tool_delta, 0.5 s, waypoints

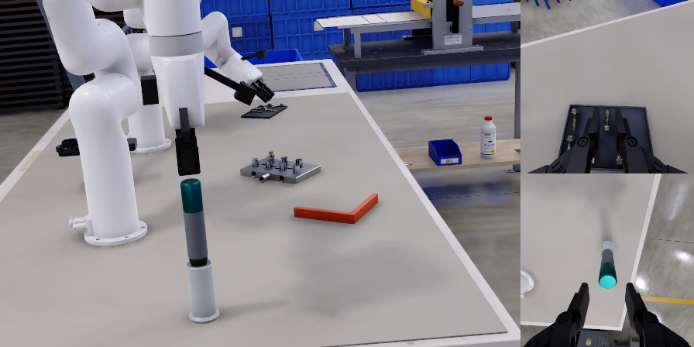R -131 323 1148, 0 100 0, 12 0 -99, 50. L -25 525 2502, 69 67 -28, -38 0 -92, 20. Camera 588, -2 30 95, 100 7 0

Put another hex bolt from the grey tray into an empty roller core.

L477501517506500513500
